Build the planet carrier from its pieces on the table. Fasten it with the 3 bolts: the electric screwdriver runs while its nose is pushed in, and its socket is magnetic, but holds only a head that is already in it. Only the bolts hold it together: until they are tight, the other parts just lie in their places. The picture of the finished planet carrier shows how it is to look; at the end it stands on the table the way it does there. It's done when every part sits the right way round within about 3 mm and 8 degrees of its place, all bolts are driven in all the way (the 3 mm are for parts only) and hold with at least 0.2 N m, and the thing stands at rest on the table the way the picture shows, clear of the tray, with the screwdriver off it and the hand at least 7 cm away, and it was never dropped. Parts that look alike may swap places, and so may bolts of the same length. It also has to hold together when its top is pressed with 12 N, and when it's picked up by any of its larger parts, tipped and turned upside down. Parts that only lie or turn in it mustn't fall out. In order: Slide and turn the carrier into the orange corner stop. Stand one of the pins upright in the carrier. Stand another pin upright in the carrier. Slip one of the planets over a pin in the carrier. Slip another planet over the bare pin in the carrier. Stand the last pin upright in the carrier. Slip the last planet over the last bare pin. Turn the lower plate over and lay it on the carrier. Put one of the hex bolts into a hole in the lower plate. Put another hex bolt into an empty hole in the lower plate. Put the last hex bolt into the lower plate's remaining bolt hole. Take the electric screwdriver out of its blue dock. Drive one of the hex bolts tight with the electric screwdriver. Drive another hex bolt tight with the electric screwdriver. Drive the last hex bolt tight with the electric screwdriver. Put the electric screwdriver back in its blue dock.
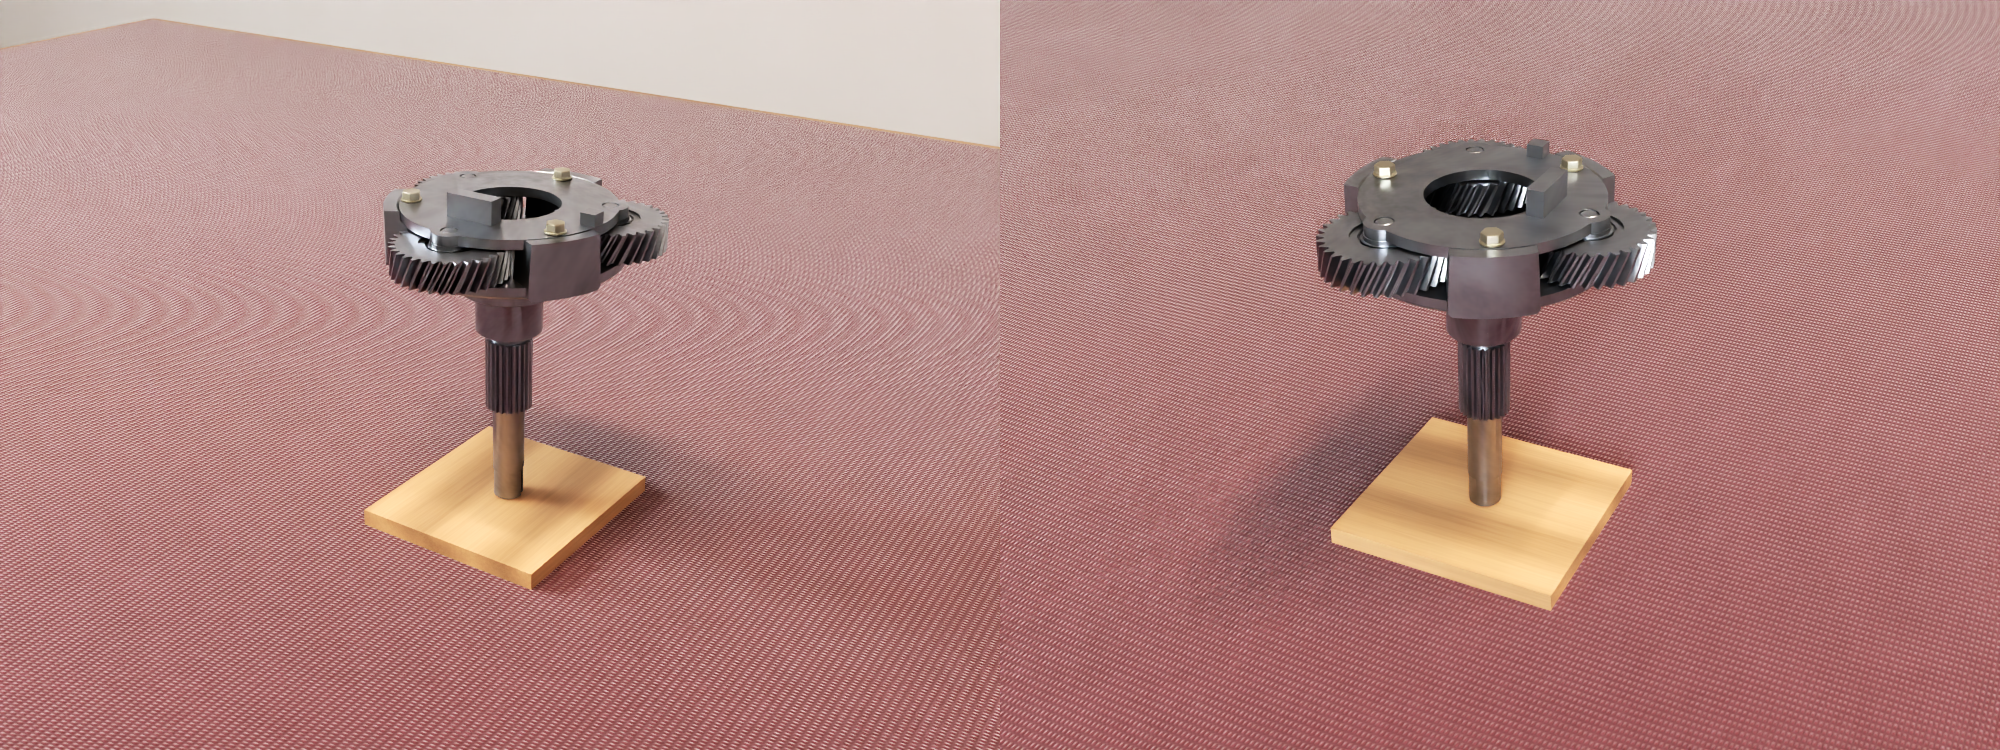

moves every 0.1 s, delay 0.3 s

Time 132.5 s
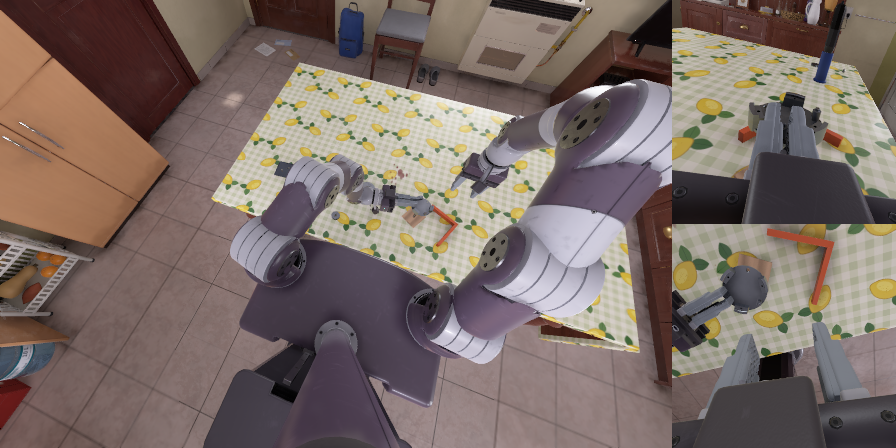C567 R599653342501600501591500458050e577547295 L578692353599498486486501401009e506630340

L500500499
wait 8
L500500498
hold
hold
L500500499
hold
hold
L499500500
hold
L499500499
hold
L499499498
hold
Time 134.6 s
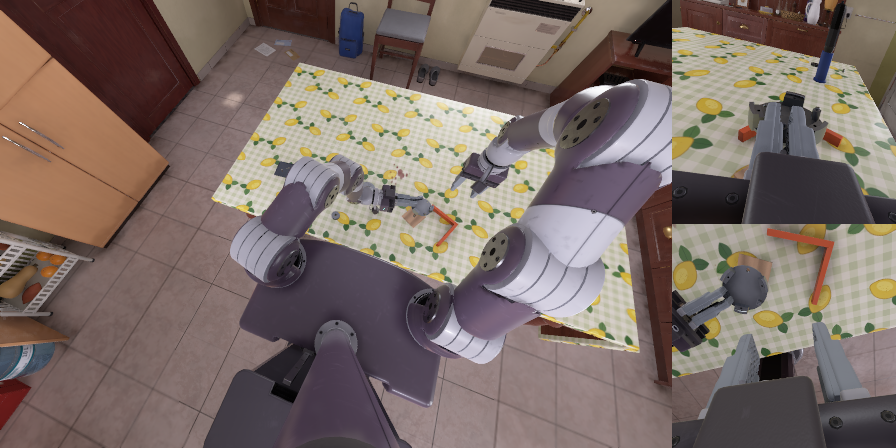C567 R599653342501600501591500458050e577547295 L578692353599498486486501401009e506630340

L500499498
hold
L500499499
hold
hold
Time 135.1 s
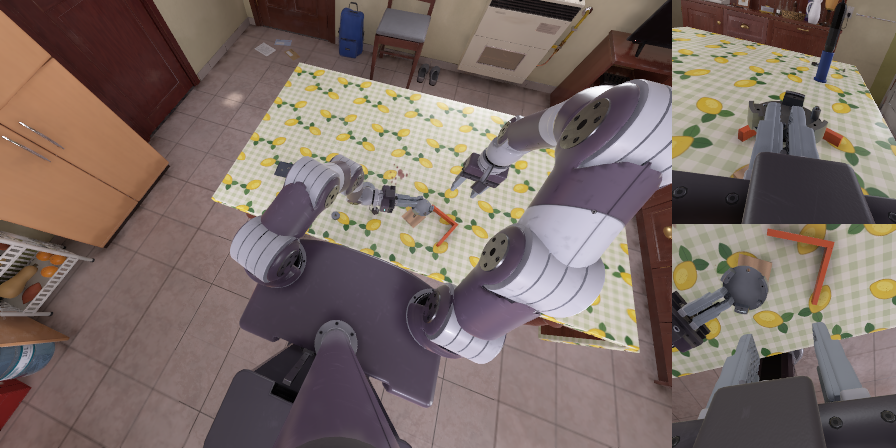C567 R599653342501600501591500458050e577547295 L578692352599498486486501401009e506629340

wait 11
L500500499
hold
hold
L500500499500500500515
L500500499500500500504
L500499499
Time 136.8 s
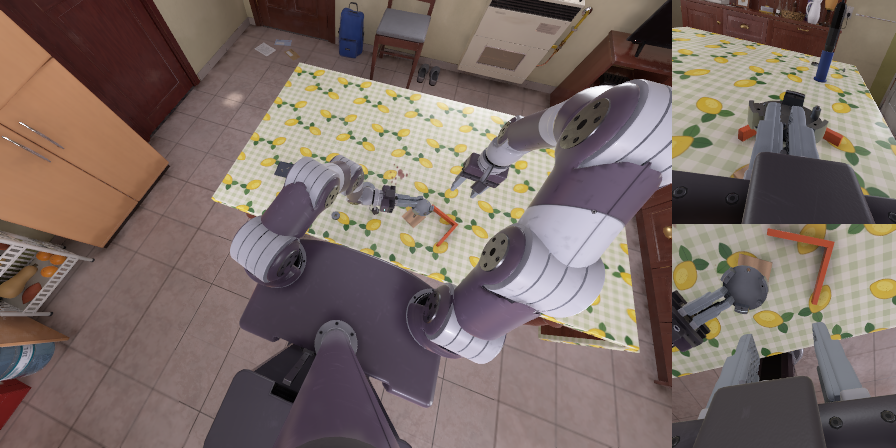C567 R599653342501600501591500458050e577547295 L578692353599498486486501401009e506630340

hold
hold
hold
hold
